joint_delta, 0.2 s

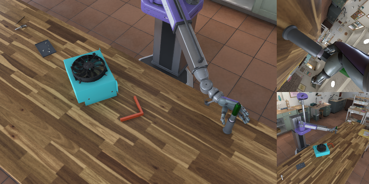R joints -53 73 258 -70 25 -23, 563 772 130, 77 62 -12, -63 78 -4, 93, tips 15 -10 122, 21 104 119, 4 105 123, -12 106 119, -28 102 98. Torso joints 650. Base. Camera 1497 856 1344, -52 -37 -77, -59 81 0

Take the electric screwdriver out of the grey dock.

R503503512492502508500t500500500i500500500m500500500r500500500l500500500
